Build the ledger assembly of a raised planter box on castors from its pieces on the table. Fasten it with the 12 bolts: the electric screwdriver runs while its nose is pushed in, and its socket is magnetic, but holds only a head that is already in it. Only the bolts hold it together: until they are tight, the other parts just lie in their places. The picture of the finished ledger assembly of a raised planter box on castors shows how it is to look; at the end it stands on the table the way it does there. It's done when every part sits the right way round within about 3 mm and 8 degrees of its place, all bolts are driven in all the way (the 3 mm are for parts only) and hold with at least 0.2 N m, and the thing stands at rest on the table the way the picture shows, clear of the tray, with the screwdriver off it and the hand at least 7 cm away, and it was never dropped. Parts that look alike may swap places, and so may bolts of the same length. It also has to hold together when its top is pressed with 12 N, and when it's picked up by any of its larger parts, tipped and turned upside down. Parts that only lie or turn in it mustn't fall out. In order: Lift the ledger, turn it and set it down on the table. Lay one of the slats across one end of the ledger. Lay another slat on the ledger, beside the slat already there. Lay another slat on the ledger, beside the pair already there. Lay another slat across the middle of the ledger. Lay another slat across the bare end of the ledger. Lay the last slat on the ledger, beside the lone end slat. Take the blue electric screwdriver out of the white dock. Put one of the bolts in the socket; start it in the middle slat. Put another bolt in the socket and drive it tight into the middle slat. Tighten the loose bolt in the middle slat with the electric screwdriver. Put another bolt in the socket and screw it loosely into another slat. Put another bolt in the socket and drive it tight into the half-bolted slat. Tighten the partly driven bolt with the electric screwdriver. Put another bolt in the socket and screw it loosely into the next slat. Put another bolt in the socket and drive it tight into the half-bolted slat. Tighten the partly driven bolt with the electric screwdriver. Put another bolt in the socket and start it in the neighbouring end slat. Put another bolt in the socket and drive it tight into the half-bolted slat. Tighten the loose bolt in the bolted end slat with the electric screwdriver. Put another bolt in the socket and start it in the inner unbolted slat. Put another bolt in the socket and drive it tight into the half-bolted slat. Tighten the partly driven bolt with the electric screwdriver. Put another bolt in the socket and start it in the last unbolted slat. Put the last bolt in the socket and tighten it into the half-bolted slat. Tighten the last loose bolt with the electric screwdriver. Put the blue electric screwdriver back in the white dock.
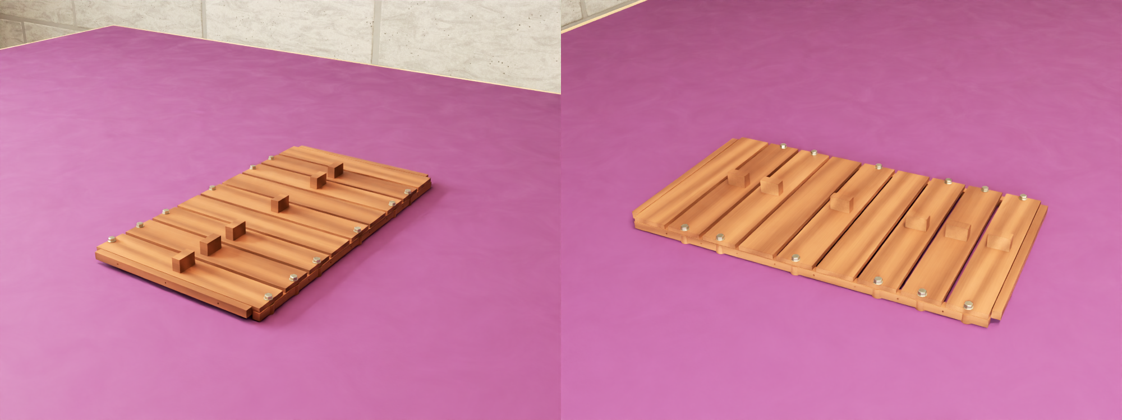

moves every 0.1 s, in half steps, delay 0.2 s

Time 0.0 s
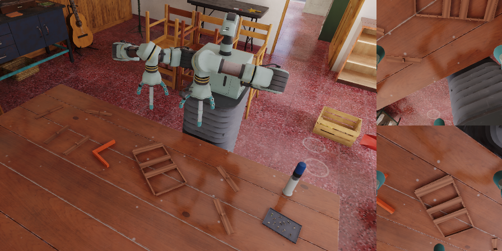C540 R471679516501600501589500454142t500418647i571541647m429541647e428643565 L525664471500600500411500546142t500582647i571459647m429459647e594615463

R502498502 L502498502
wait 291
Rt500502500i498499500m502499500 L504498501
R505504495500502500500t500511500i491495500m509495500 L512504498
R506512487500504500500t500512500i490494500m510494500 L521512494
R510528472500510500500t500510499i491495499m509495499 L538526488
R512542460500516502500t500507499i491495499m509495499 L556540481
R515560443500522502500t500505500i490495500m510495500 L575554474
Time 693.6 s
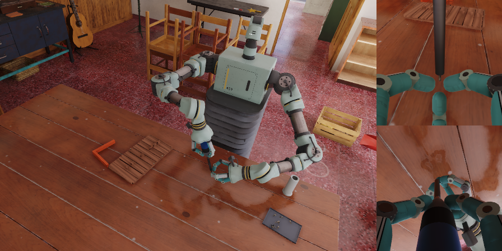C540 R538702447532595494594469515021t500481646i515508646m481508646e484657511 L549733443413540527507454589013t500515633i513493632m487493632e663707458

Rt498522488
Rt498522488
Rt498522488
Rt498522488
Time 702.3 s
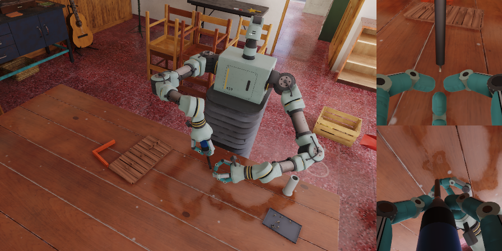C540 R537701447532595494594469516021t500481646i515508646m482508646e483656511 L550733443413541527506453588013t500515633i513493632m487493632e665706458

R431502550493474509500t498522488 L548498470562460455500
R415502561492466511500t498522488 L557502464576448445500
R406504568494462513500t498522488 L566502459581436440500
R403506573494458513500t498522488m529481478 L570504456583428436500
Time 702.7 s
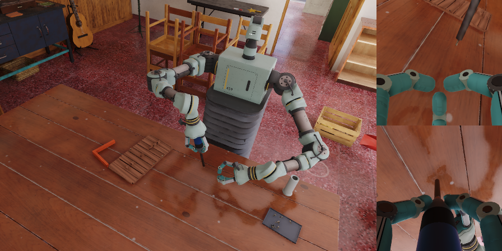C540 R528702453528596494593474527021t500481646i515508646m481508646e478655516 L557733438417550526481432571013t500515633i513493632m487493632e668701456

R401506573494458513500t498522488 L570502456581422436500
R401506573494458513500t498522488 L568502454579416436500
R401506573496458513500t498522488m528481479 L569502454573410439500
R400506571496458513500t498522488 L569502454567406440500
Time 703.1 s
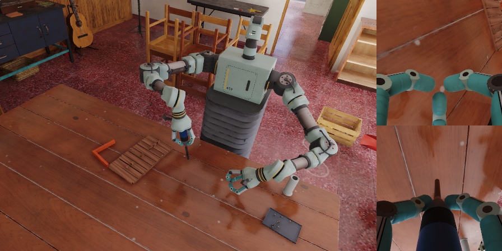C540 R511703465522597496585483550021t500481646i515508646m482508646e468652528 L569735431429567522435426516014t500515633i513493632m487493632e672692453

R400506571496458513500t498522488 L569502454562402443500
R400506571498458512500t498522488 L569502454558398444500
R400504571498458512500t498522488 L568502454552394447500
R400504571500458512500t498522488 L569504454546390448500
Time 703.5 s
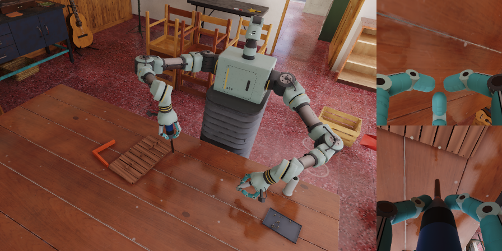C540 R494705477516599498571490570021t500481646i515508646m481508646e460650542 L581736422445582517424459449014t500515633i513493632m487493632e673684450

R400504571498458512500t498522488 L569502454540388449500
R400506571500458512500t498522488 L569502454535386452500
R402506571500458512500t498522488 L569502454529382453500
R404508569502458512500t498522488 L569504454523380456500
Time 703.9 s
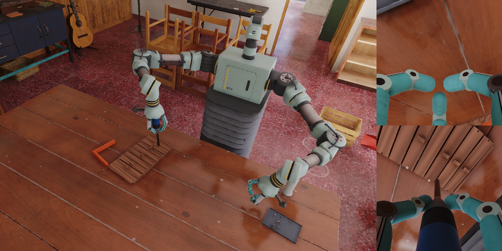C540 R476707489509600500552495586021t500481646i515508646m481508646e455647556 L594738414463592511467498406014t500515633i513493632m487493632e673679449

R411510563502462512500t498522488 L568504456517380457500
R426516553504468510500t498522488 L566506457510382460500
R446520539503476508500t498522488 L558510460504392465500
R468522526t498522488 L549514468499410472500
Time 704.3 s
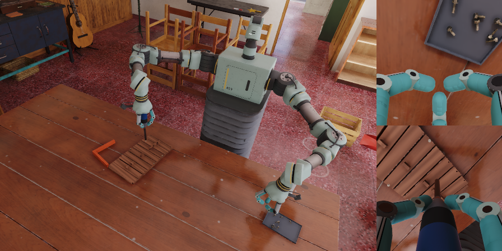C540 R460709500502600502530498595021t500481646i515508646m481508646e452647569 L606739406483598505538511408014t500515633i513493632m487493632e672676447

R484520515500492502500t498522488 L539518477499434480500
R495516507t498522488 L524516486498458488500
R500508502t498522488 L513514494497478494500
R502502502t498522488
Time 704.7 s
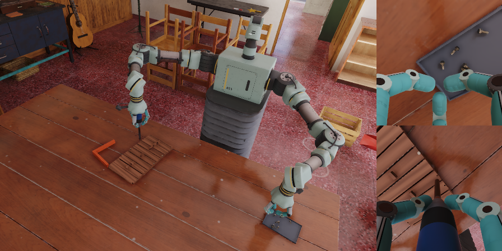C540 R453714504500600503521497598021t500481646i515508646m481508646e452648573 L614741400498600501579502439014t500515633i513493632m487493632e669675446

R502498502t498522488
Rt498522488
Rt498522488
Rt498522488
Rt498522488
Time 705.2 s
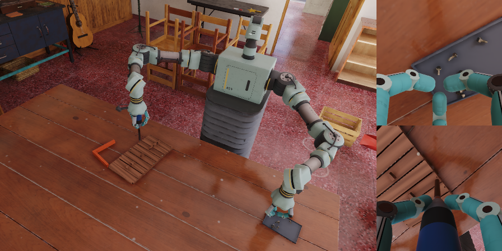C540 R453715504500600503521497598021t500481646i515508646m481508646e451649574 L615743399499600500583500444014t500515633i513493632m487493632e668676446

Rt498522488
Rt498522488
Rt498522488
Rt498522488
Rt498522488
Rt498522488
Rt498522488
Rt498522488
Rt498522488
Rt498522488
Rt498522488
Rt498522488
Rt498522488
Rt498522488
Rt498522488
Rt498522488
Rt498522488
Rt498522488
Rt498522488
Rt498522488
Rt498522488
Rt498522488
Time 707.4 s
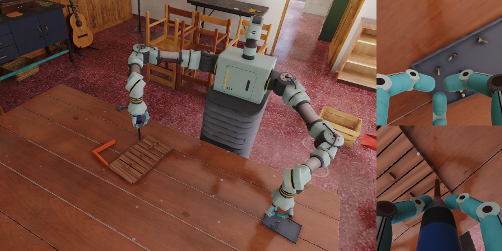C540 R453715504500600503521497598021t500481646i515508646m481508646e451649574 L615743399499600500583500444014t500515633i513493632m487493632e668676446

Rt498522488
Rt498522488
Rt498522488
Rt498522488
Rt498522488
Rt498522488
Rt498522488
Rt498522488
Rt498522488
Rt498522488
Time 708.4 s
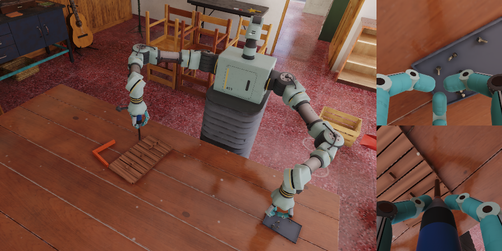C540 R453715504500600503521497598021t500481646i515508646m481508646e451649574 L615743399499600500583500444014t500515633i513493632m487493632e668676446

Rt498522488
Rt498522488
Rt498522488
Rt498522488
Rt498522488
Rt498522488
Rt498522488
Rt498522488
Rt498522488
Rt498522488
Rt498522488
Rt498522488
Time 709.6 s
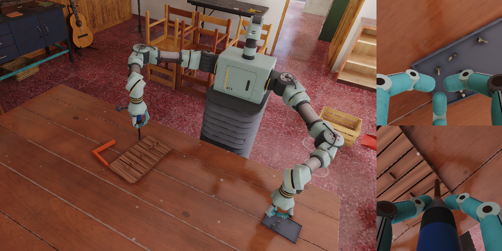C540 R453715504500600503521497598021t500481646i515508646m481508646e451649574 L615743399499600500583500444014t500515633i513493632m487493632e668676446

Rt498522488
Rt498522488
Rt498522488
Rt498522488
Rt498522488
Rt498522488
Rt498522488
Rt498522488
Rt498522488
Rt498522488
Rt498522488
Rt498522488
Rt498522488
Rt498522488
Rt498522488
Rt498522488
Rt498522488
Rt498522488
Rt498522488
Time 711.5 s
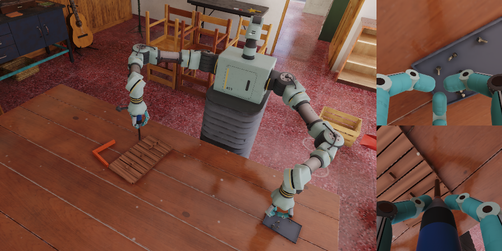C540 R453715504500600503521497598021t500481646i515508646m481508646e451649574 L615743399499600500583500444014t500515633i513493632m487493632e668676446

Rt498522488
Rt498522488
Rt498522488
Rt498522488
Rt498522488
Rt498522488i481488488
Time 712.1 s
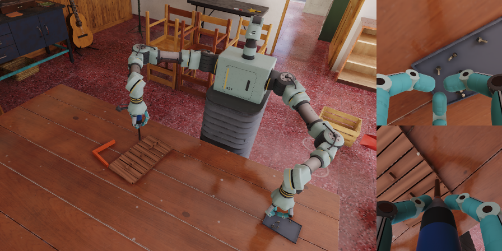C540 R453715504500600503521497598021t500481646i515508646m481508646e451649574 L615743399499600500583500444014t500515633i513493632m487493632e668676446

Rt498522488
Rt498522487m528481478
Rt498522488
Rt498522488
Rt498522488
Rt498522488
Rt498522488
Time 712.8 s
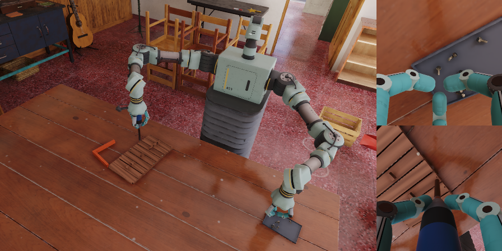C540 R453715504500600503521497598021t500481646i515508646m481508646e451649574 L615743399499600500583500444014t500515633i513493632m487493632e668676446

Rt498522488
Rt498522488
Rt498522488
Rt498522488
Rt498522488
Rt498522488
Rt498522488
Rt498522488
R500496502t498522488
R498500500t498522488
R496504499t498522488
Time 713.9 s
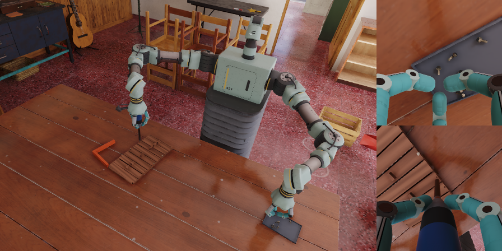C540 R453715504500600503521497598021t500481646i515508646m481508646e451649574 L615743399499600500583500444014t500515633i513493632m487493632e668676446

Rt498522488
R500500500t498522488
Rt498522488
R502498502t498522488
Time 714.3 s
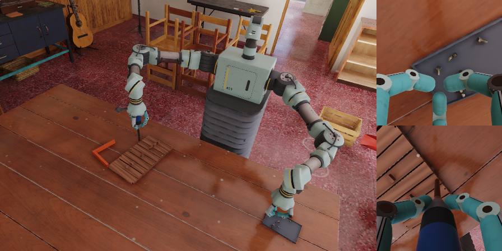C540 R453716504500600503521497598021t500481646i515508646m481508646e451649573 L615743399499600500583500444014t500515633i513493632m487493632e668676446

R500498502t498522488
R500500502t498522488
R500500502t498522488
R502500502t498522488
Rt498522488
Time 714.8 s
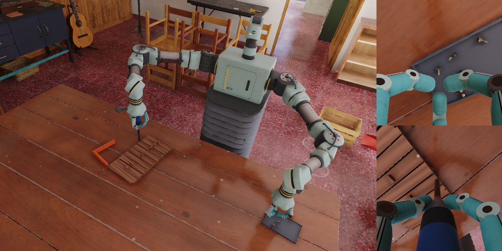C540 R452717504500600503521497598021t500481646i515508646m481508646e451650573 L615743399499600500583500444014t500515633i513493632m487493632e668676446

Rt498522488
Rt498522488
Rt498522488
Rt498522488
Rt498522488
Rt498522488
Rt498522488
Rt498522488
Rt498522488
Rt498522488
Rt498522488
Rt498522488
Rt498522488
Rt498522488
Rt498522488
Rt498522488
Rt498522488
Rt498522488
Rt498522488
Rt498522488
Rt498522488
Rt498522488
Rt498522488
Rt498522488
Rt498522488
Rt498522488
Rt498522488
Rt498522488
Rt498522488
Rt498522488
Rt498522488
Rt498522488
Rt498522488
Rt498522488
Rt498522488
Rt498522488
Rt498522488
Rt498522488
Rt498522488
Rt498522488
Rt498522488
Rt498522488
Rt498522488
Rt498522488
Rt498522488
Rt498522488
Rt498522488
Rt498522488
Rt498522488
Rt498522488
Rt498522488
Rt498522488
Rt498522488
Rt498522488
Rt498522488
Rt498522488
Rt498522488
Rt498522488
Rt498522488
Rt498522488
Rt498522488
Rt498522488
Rt498522488
Rt498522488
Rt498522488
Rt498522488
Rt498522488
Rt498522488i481489488
Rt498522488
Rt498522488
Rt498522488m528481479
Rt498522488
Rt498522488
Rt498522488
Rt498522488
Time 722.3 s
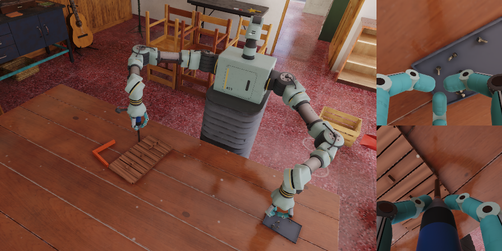C540 R453717504500600503521497598021t500481646i515508646m481508646e451650573 L615743399499600500583500444014t500515633i513493632m487493632e668676446

R502498502t498522488
R502500502t498522488
R502502502t498522488
R502502502t498522488
Rt498522488
Rt498522488
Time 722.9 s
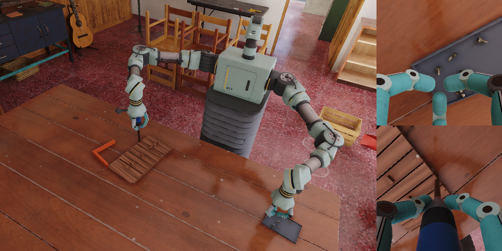C540 R453718504500600503521497598021t500481646i515508646m481508646e451650573 L615743399499600500583500444014t500515633i513493632m487493632e668676446

Rt498522488
Rt498522488m529481478
Rt498522488
Rt498522488
Rt498522488i481488488m528481479
Rt498522488
Rt498522488
Rt498522488m529481478
Rt498522488
Rt498522488
Rt498522488m528481479
Rt498522488
Rt498522488
Rt498522487m528481478
Rt498522487
Rt498522488
Rt498522488
Rt498522488
Rt498522488
Rt498522488
Rt498522488
Rt498522488
Rt498522488
Rt498522488
Rt498522488
Rt498522488
Rt498522488
Rt498522488
Rt498522488
Rt498522488
Rt498522488
Rt498522488
Rt498522488
Rt498522488
Rt498522488
Rt498522488
Rt498522488
Rt498522488
Rt498522488
Rt498522488
Rt498522488
Rt498522488
Rt498522488
Rt498522488
Rt498522488
Rt498522488
Rt498522488
Rt498522488
Rt498522488
Rt498522488
Rt498522488
Rt498522488
Rt498522488
Rt498522488
Rt498522488
Rt498522488
Rt498522488
Rt498522488
Rt498522488
Rt498522488
Rt498522488
Rt498522488
Rt498522488
Rt498522488
Rt498522488
Rt498522488
Rt498522488
Rt498522488i480489488
Rt498522488
Rt498522488m528481479
Rt498522488
Rt498522488
Rt498522488
Rt498522488
Rt498522488
Rt498522488
Rt498522488
Rt498522488
R500498502t498522488
R500502502t498522488
R501506504t498522488
R503508504t498522488
R503508504t498522488
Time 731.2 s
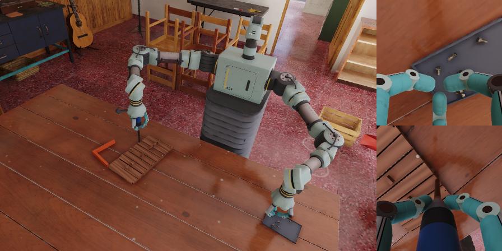C540 R453718504500600503521497598021t500481646i515508646m481508646e451650573 L615743399499600500583500444014t500515633i513493632m487493632e668676446

Rt498522487m529481478
R500506502t498522488
Rt498522488
Rt498522488m528481479
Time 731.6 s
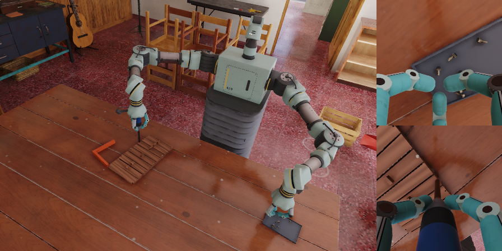C540 R453719504500600502521498598021t500481645i515508646m482508646e451651573 L615743399499600500583500444014t500515633i513493632m487493632e668676446

Rt498522488
Rt498522488
R501506504t498522488i481488488
Rt498522488
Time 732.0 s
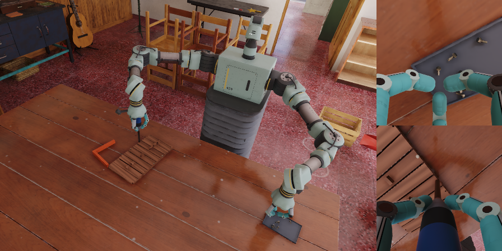C540 R453719504500600503521498598021t500481645i515508646m482508646e451651573 L615743399499600500583500444014t500515633i513493632m487493632e668676446

Rt498522488
Rt498522488m528481478
R502506502t498522488
Rt498522488
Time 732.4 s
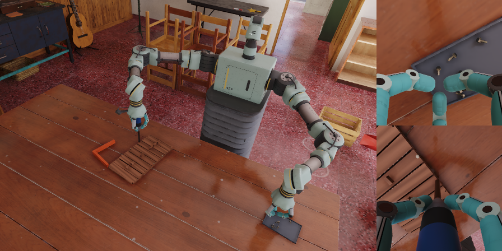C540 R453719504500600503521498598021t500481645i515508646m482508646e451651573 L615743399499600500583500444014t500515633i513493632m487493632e668676446

Rt498522488m528482479
R501506504t498522488i480488487
Rt498522488m528481479
Rt498522488
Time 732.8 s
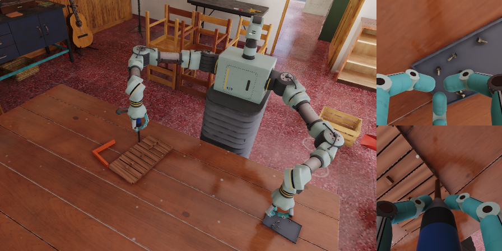C540 R453720504500600503521497598021t500481645i515508646m482508646e451651573 L615743399499600500583500444014t500515633i513493632m487493632e668676446

Rt498522488
Rt498522488
Rt498522488
R501506504t498522488
